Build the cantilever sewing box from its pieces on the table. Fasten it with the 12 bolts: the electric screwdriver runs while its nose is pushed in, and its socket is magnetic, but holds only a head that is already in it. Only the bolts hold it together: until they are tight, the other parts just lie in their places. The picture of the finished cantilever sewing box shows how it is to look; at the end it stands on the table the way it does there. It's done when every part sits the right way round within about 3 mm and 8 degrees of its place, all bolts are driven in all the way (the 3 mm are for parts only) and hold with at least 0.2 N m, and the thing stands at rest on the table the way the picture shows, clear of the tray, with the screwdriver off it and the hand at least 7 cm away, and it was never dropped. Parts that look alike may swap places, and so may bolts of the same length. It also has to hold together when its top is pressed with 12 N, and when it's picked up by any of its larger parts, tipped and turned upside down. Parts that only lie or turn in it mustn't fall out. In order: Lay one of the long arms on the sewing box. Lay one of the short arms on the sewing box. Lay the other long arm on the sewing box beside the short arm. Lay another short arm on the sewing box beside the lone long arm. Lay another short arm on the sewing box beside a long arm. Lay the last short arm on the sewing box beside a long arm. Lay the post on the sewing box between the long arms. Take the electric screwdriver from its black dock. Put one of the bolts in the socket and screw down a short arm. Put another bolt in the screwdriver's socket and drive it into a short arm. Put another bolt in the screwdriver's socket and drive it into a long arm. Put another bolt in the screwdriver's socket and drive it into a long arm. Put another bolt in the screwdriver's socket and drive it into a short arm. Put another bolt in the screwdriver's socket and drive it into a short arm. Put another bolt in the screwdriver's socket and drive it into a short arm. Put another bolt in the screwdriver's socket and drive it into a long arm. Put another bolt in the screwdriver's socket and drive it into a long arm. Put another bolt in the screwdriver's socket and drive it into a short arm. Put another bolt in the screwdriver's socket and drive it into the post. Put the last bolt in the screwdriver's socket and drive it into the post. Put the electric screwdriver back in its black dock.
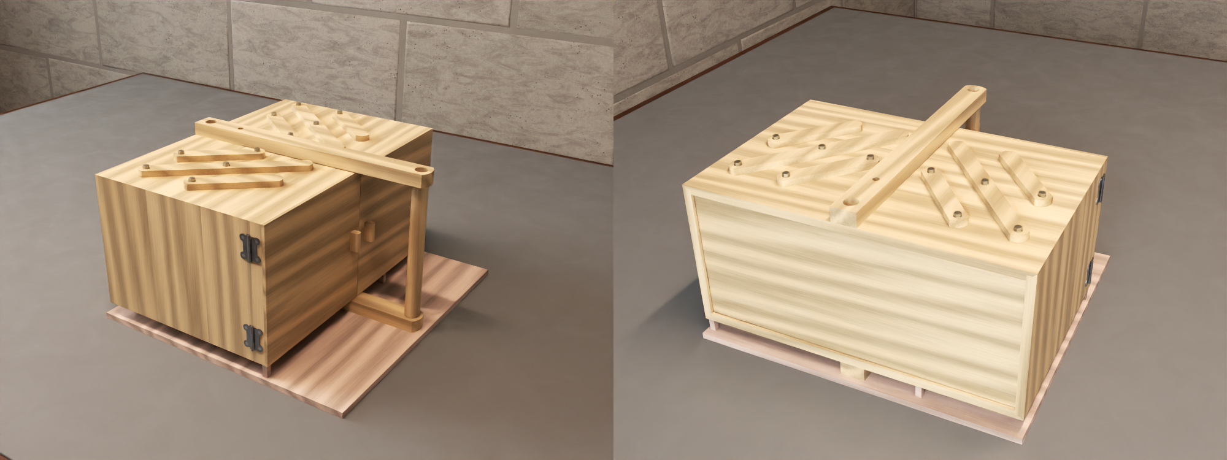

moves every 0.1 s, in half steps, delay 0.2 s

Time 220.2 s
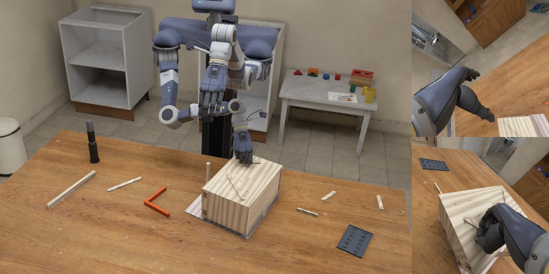C532 R551769624514599501508500400000t517538606i519556607m506543573r490540566l479539559e468740668 L506668556500600500528500596096t515512623i521394624m504394625r487393622l472396602e535673629

Ri499503502
Ri499503503
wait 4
R499500503
hold
hold
R498500501
hold
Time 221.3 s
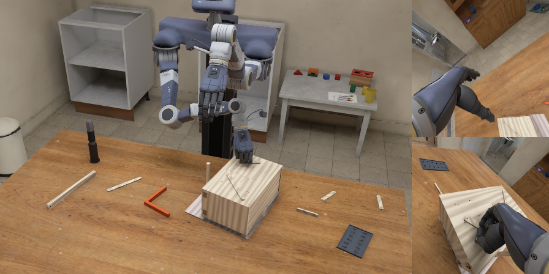C532 R551768624514599501508500400000t517538606i518557608m506543574r490540566l479539559e468740668 L506668556500600500528500596096t515512623i521394624m504394625r487393622l472396602e535673629

hold
hold
Ri499501501
hold
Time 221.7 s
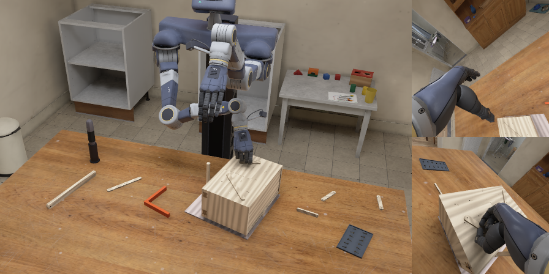C532 R551768624514599501508500400000t517538606i518558609m506543574r490540566l479539559e468740668 L506668556500600500528500596096t515512623i521394624m504394625r487393622l472396602e535673629

Rt500497500i499503500
Rt500490500i498511500
Rt500491500i498512499
Ri498511500
hold
